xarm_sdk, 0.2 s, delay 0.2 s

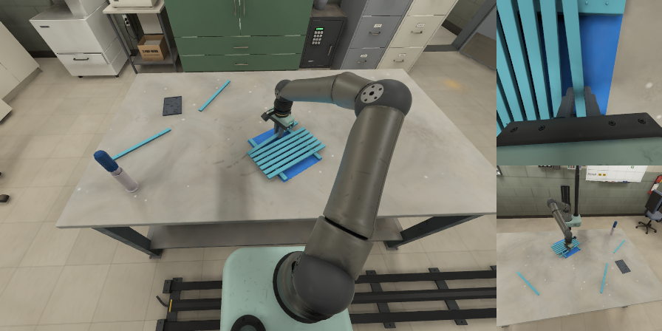R 636 -2 25, 1 -1 -100, 78 62 0, 16. Base. Camera 4 149 671, 57 -1 -82, -2 -100 0
arm.set_servo_cartesian([636.0, -2.2, 25.0, 179.8, 1.1, 128.4])
arm.set_gripper_position(127)
base.move(0.0, 0.0, 0.0)

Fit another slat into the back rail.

arm.set_servo_cartesian([635.9, -2.1, 25.0, 179.8, 1.9, 128.4])
arm.set_gripper_position(235)
